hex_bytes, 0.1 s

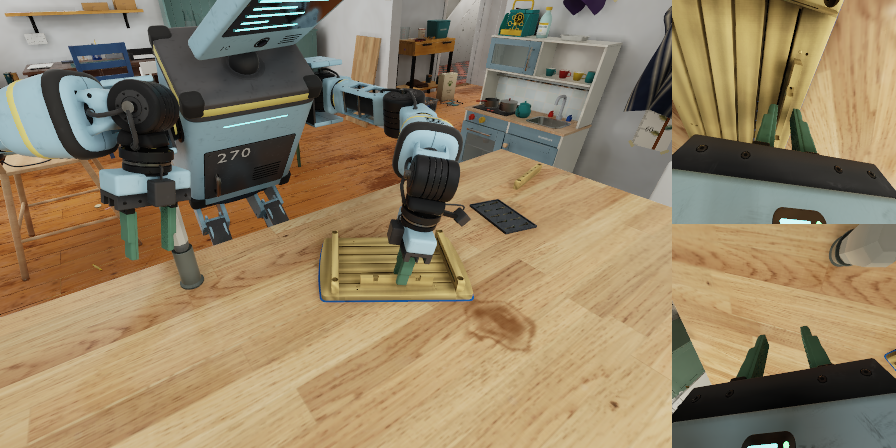R -294 326 441, -14 96 -26, 55 29 78, 46. L 122 459 523, -16 99 0, 0 0 -100, 19. Base. Camera 506, -1 55 84, 100 1 0

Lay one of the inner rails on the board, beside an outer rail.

8008008008008008009558117A475F7E38127CCCC6800800800
